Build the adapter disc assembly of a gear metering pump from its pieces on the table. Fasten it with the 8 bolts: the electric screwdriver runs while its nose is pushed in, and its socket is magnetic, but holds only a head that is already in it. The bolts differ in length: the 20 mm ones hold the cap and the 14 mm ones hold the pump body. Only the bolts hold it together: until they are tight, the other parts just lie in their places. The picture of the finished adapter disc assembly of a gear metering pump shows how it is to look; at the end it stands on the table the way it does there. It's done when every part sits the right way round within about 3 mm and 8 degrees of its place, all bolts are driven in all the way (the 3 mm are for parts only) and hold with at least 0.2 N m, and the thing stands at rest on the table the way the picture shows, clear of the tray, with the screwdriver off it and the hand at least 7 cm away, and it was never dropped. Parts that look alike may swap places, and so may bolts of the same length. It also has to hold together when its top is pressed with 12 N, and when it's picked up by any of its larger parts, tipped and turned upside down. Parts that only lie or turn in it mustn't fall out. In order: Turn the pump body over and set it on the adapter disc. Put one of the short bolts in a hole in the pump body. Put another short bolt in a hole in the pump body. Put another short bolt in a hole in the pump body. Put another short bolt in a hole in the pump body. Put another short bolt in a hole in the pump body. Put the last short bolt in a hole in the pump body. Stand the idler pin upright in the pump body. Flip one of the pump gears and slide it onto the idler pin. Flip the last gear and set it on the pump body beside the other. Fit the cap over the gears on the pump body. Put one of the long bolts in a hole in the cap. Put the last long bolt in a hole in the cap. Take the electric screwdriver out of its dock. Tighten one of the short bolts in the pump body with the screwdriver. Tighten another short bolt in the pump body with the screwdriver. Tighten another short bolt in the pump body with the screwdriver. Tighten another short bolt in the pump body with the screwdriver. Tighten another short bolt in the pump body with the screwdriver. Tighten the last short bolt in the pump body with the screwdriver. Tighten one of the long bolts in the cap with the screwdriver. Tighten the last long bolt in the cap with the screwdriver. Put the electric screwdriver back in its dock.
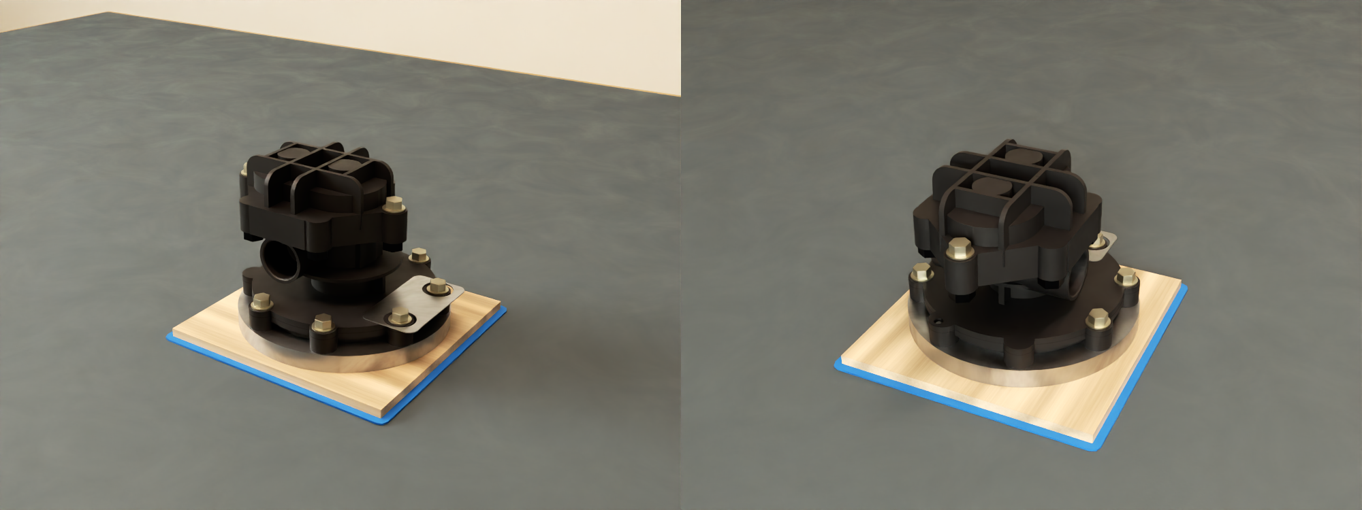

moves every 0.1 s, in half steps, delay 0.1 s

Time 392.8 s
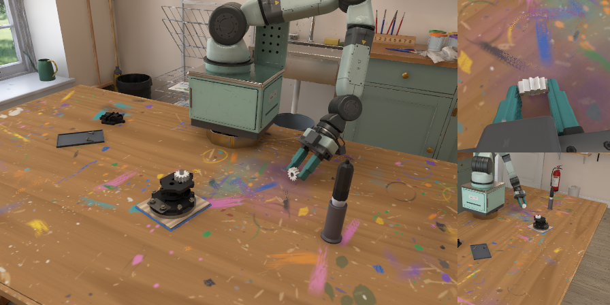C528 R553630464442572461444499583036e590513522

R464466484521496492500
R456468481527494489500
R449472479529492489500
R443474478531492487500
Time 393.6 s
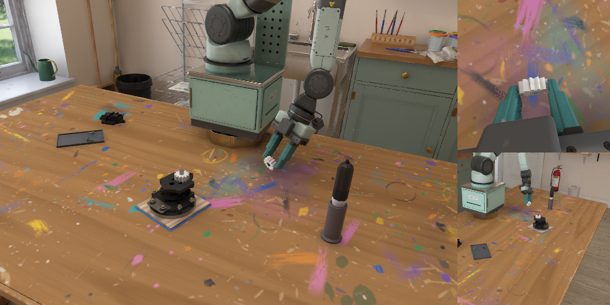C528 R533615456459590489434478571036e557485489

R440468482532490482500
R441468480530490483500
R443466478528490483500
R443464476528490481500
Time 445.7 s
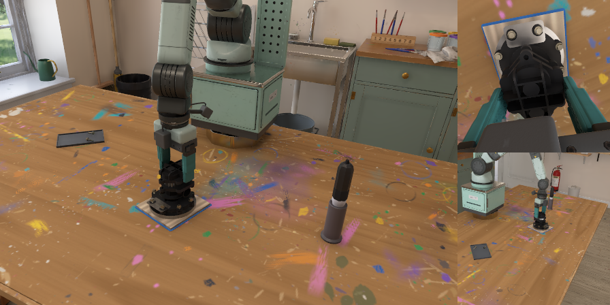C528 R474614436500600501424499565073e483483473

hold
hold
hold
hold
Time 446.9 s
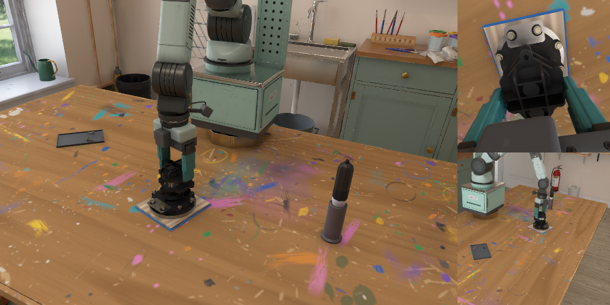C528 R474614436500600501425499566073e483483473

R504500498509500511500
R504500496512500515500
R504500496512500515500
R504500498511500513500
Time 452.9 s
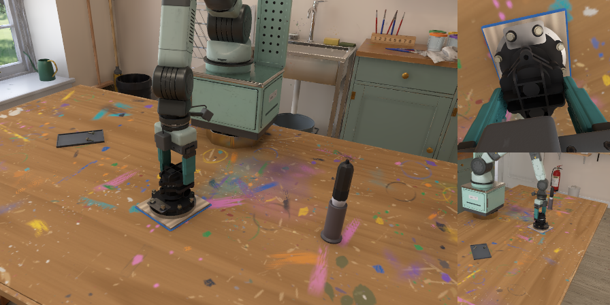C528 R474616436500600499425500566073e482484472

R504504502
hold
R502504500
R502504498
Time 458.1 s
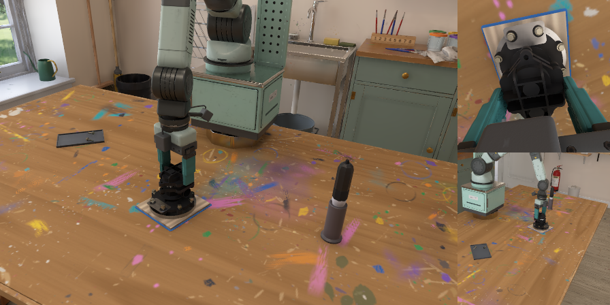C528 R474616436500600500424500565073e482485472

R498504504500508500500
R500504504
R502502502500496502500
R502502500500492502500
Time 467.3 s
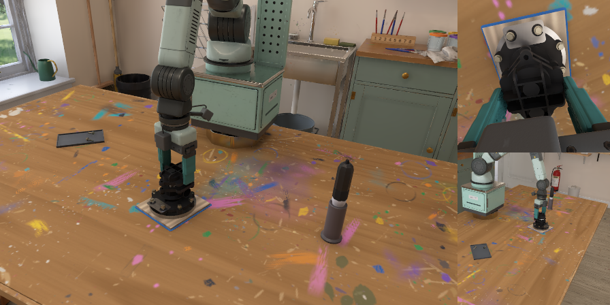C528 R474616436500600499425501566073e487484471

R500490500502498500500
R500490498
R500492498500498500500
hold
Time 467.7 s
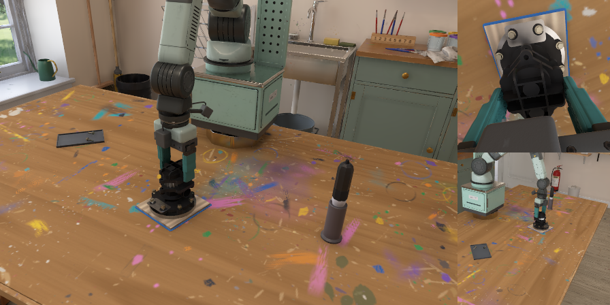C528 R474614436500600500424500564073e488483472

hold
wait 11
R500500500498500498500
R498500500493500493500
R498500502489502487500
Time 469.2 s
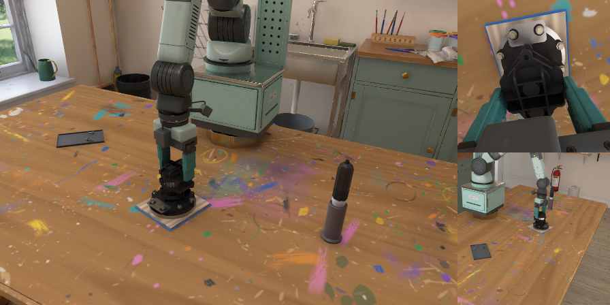C528 R474614436501600499423502564073e487483472

R496500502488502485500
R498500502488500485500
R498500502486500485500
R498502500489502489500
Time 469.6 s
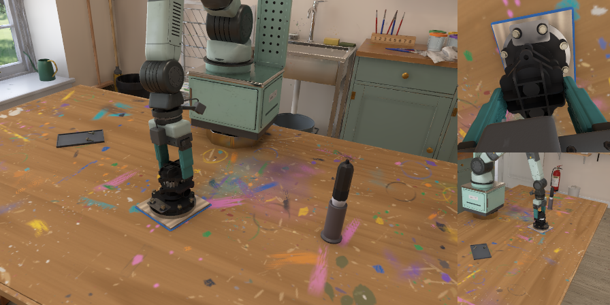C528 R474614437512599490425516564073e475482477

R500504498
R502506498
R502504498
R502502498
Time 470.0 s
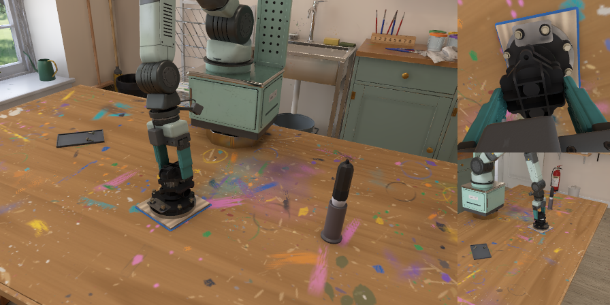C528 R474614436515598486426521564073e468483479

R504500498
R506500497502500502500
R502500500507498507500
R500502500511498513500
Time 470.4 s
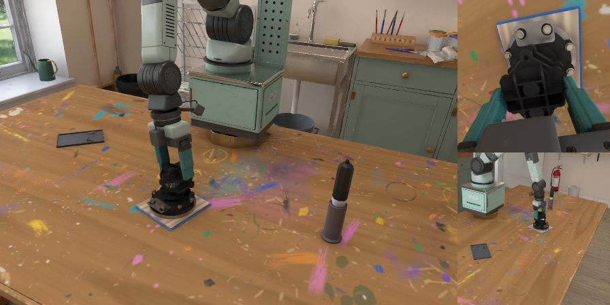C528 R474615436514598488425519564073e469484479

R500502498512500515500
R500502498511500513500
R500502500509500511500
R500502500507500509500
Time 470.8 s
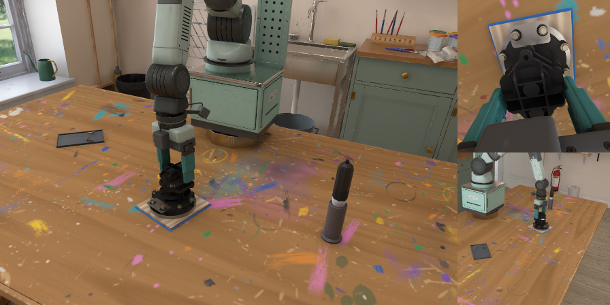C528 R474615436504600496424506565073e482483473

R498502502505500508500
R498502502504500504500
R500506502502500502500
R500508500
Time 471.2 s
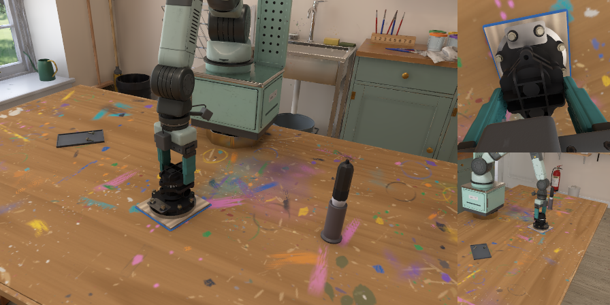C528 R474616436500600500424500565073e488484471

R498508500
R500500500
hold
hold
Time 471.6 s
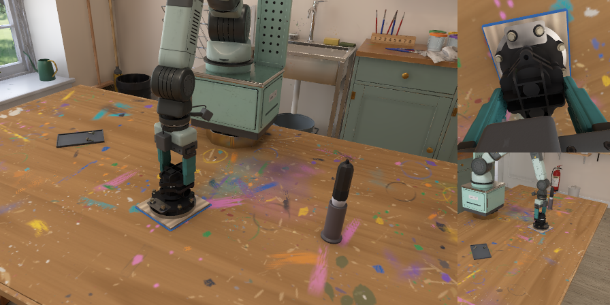C528 R474616436500600500424500565073e488484471

hold
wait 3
R498502500
hold
hold
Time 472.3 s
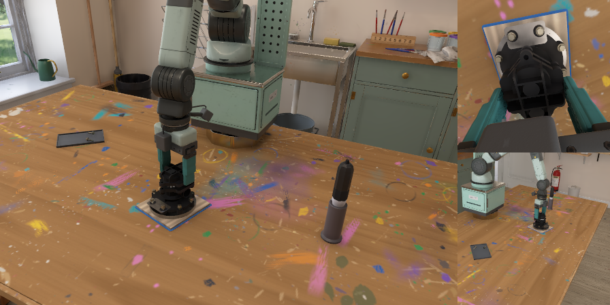C528 R474616436500600500424500565073e488484470

R500504500
hold
R498502500
R498502502
R500504502
R502504500
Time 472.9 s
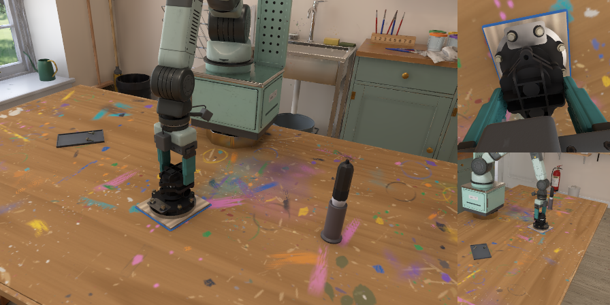C528 R474616436500600500424500565073e488484471

hold
R500502500
R500502498
R498504498
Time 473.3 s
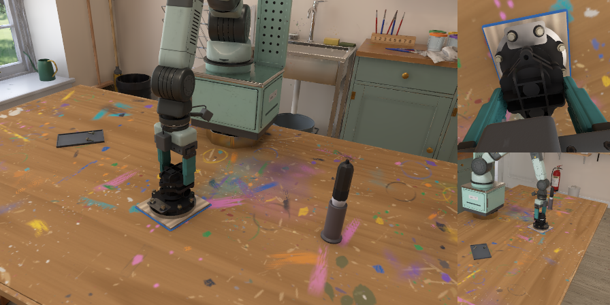C528 R474616436500600500424500565073e488485470

hold
hold
R496502500
R496502502
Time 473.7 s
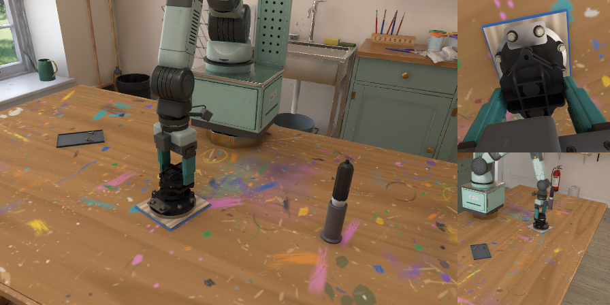C528 R474616436500600500424500565073e488485470

hold
R498502504
R499504506
hold
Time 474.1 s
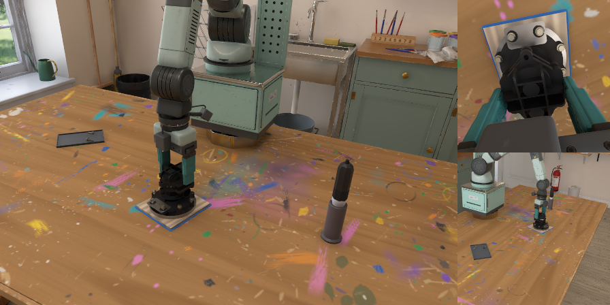C528 R474616436500600499424501565073e487484471

R500504504
R503504506
hold
R504504504
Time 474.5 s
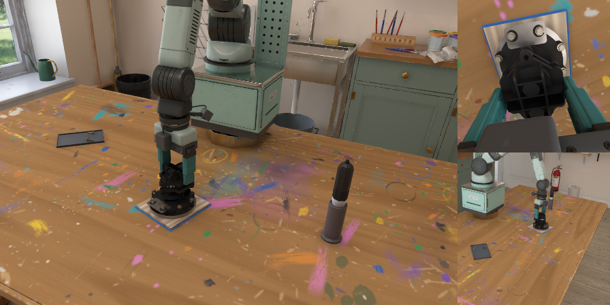C528 R474616436500600499424501565073e488484471

R504504502
R502504500
R502504498
hold
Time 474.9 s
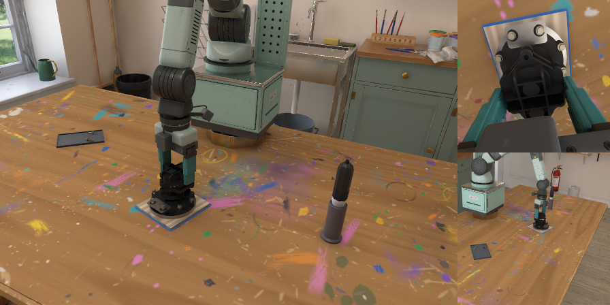C528 R474616436500600500424500565073e488484471

R502504498
R500502496
R498502496
R496504498
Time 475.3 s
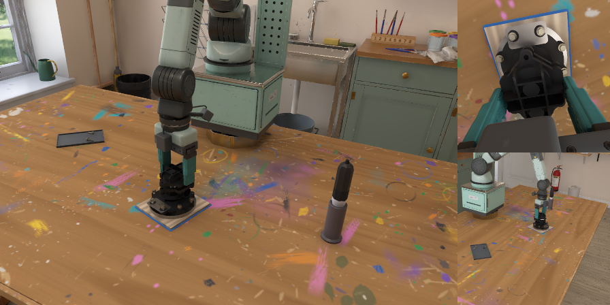C528 R474616435500600500424500565073e488485470

hold
R494502499
R494502501
R494502501
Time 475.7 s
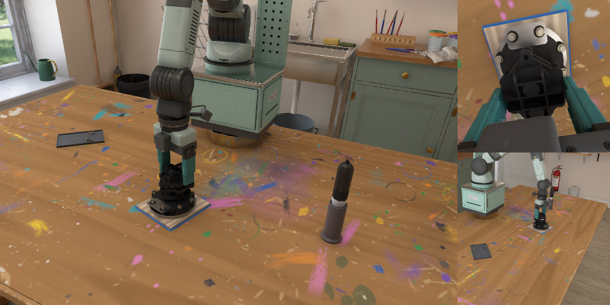C528 R474616436501600500424500565073e487485470

R494502503
R492502503
R494502505
hold
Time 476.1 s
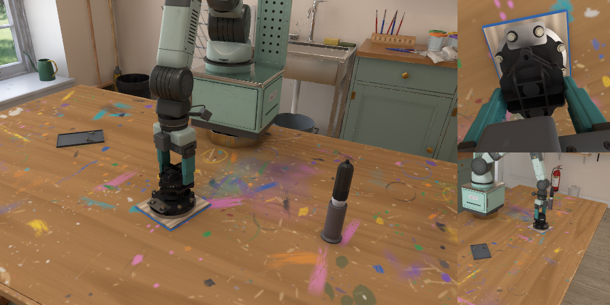C528 R474616436501600500424501565073e487485471

R498504504500502502500
R500504502
R502504502502502502500
R502502500
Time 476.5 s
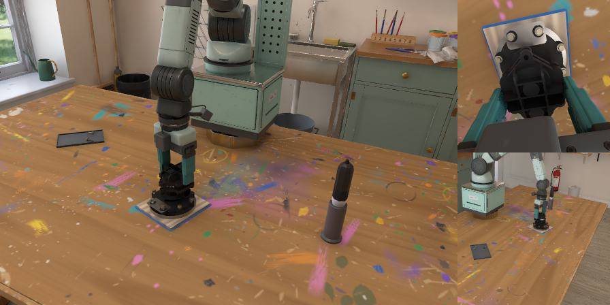C528 R474616436500600499425501566073e487484471

R502502500500502502500
R502504500
hold
R502502496
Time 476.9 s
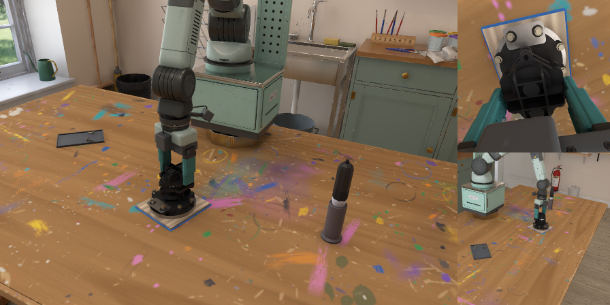C528 R474616436499600500425500567073e489484470

R499502494
R500504498
R500504500
R500502500
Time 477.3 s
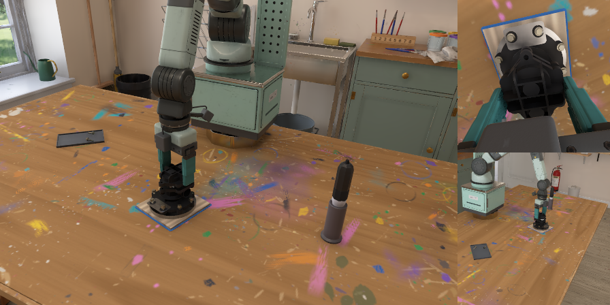C528 R474616436500600500425499567073e489485470

hold
R500502500
R502502502
R504502502
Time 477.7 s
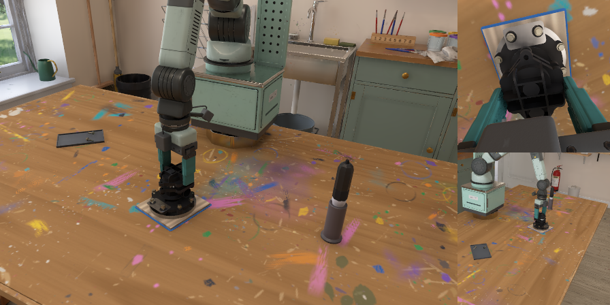C528 R474616436500600500425500567073e488485470

R506502499
hold
R504504498
R506504497
R506504495
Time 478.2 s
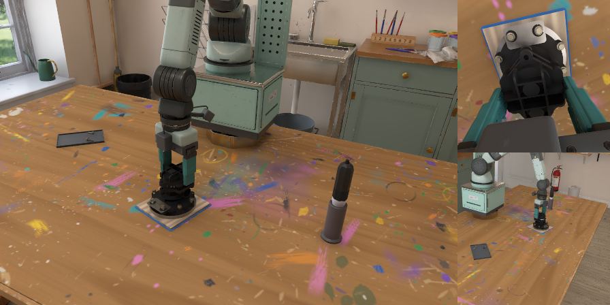C528 R474616436499600500425499567073e489485470

R505502493
R506502495
hold
R504502496498504498500
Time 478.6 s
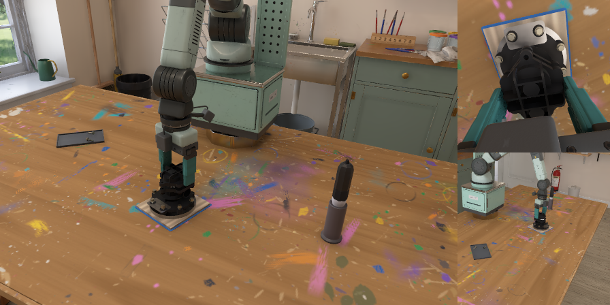C528 R475616436499600501425499567073e490485470

hold
R506502495498498498500
R506502497498494498500
R504502496
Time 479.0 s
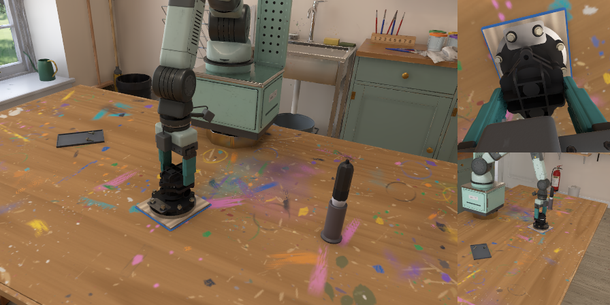C528 R474616436499600500426499567073e489485470

R506502495500500500500
R504502498498506500500
R504502498498506498500
hold
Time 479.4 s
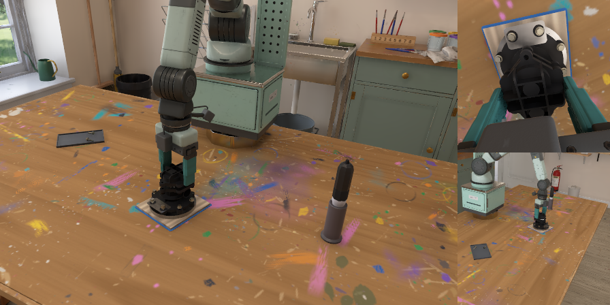C528 R474616436499600500426499567073e489485470

R502502498500498500500
hold
R500502500498498498500
R500504500498498498500
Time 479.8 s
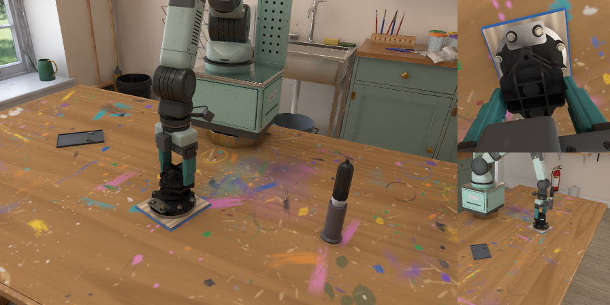C528 R474616436499600501426499567073e489485470

R500502500500498500500
R502502498500494500500
R504502496500492500500
R502502498500498500500
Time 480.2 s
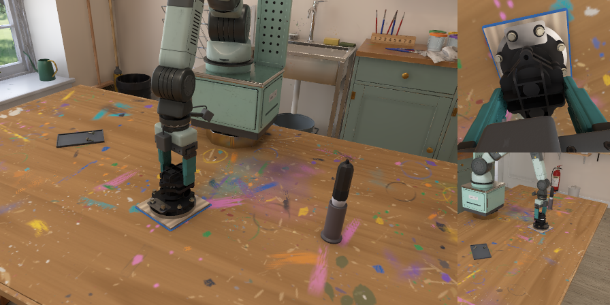C528 R474616436500600500424500565073e488485470

R500504498498504500500
R500502498498508500500
R502502496
R500502496498496500500
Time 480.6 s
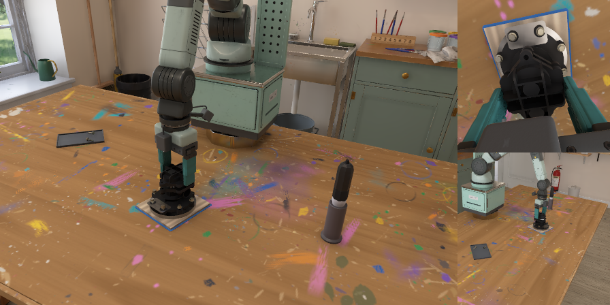C528 R474616435500600500425500566073e488485470

R500502496498492500500
hold
R500502498498502500500
R500502498498506500500
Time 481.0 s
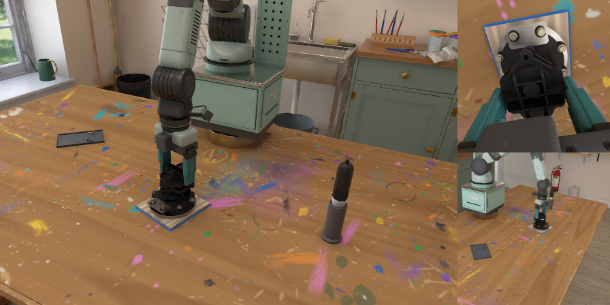C528 R474616435500600500423500564073e488485470

R500502500500506500500
R500502500500500500500
R500502500498494500500
R502502500498494500500
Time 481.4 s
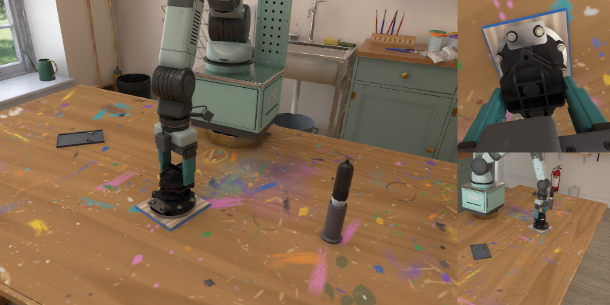C528 R474616436500600500425500566073e488485470

R504502500500500500500
R502502500500506500500
R502504498500506500500
R504504498500500500500
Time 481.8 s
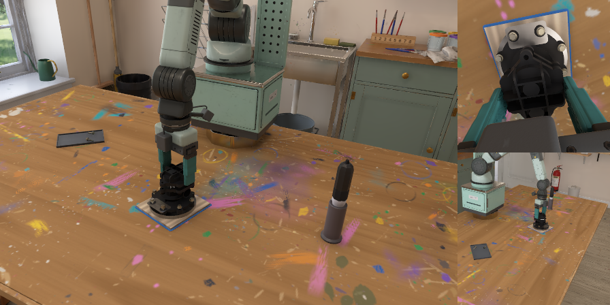C528 R474616436500600500424500566073e488485470

R504502498500494500500
R504502496
R503502494
R501502494498504498500
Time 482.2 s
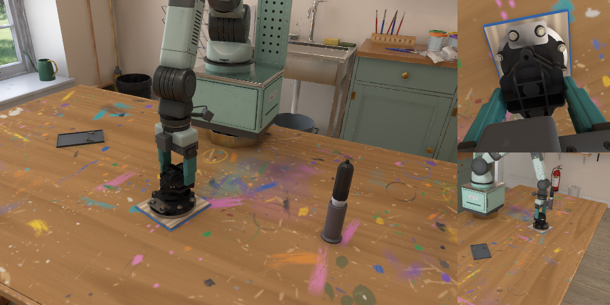C528 R475616435499600501423499564073e489485470

R500502496498508498500
R501502494498504500500
R501502494498496500500
R500502496496492500500
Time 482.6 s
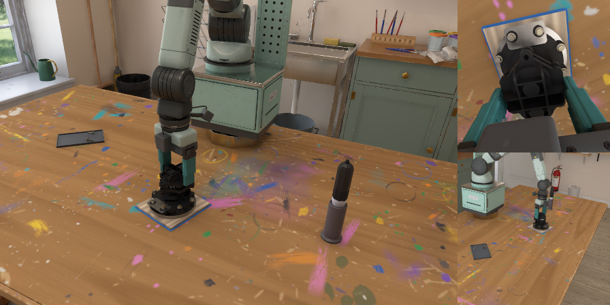C528 R474616435500600501425499566073e489485470

R498502496496496500500
R498502498498504500500
R500502498498508500500
R498502500
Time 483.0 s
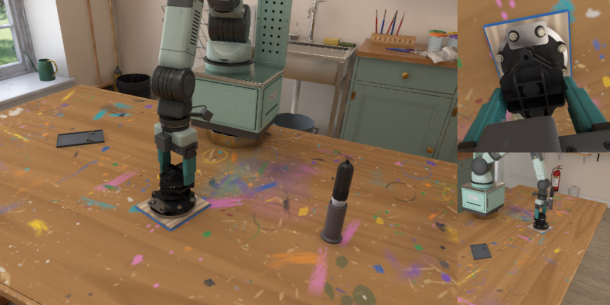C528 R474616435500600500424500565073e488485470

R500502500498498500500
R500502502500494500500
R502502502500494500500
R504502500500500500500
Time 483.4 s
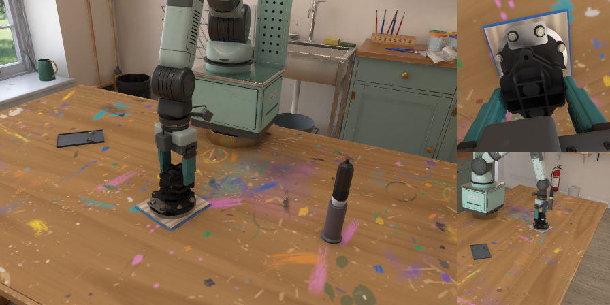C528 R474616436500600500424500565073e488485470

R502502502500506500500
R504502502500506500500
R504502500500500500500
R506504497500494500500
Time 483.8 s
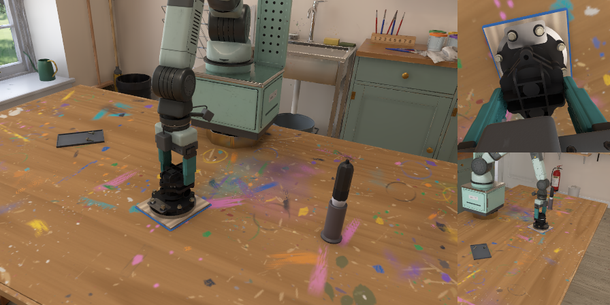C528 R475616436500600500425500566073e488484470

R506504497500494500500
R506502495500500500500
R506502495500506498500
R505504493498506498500
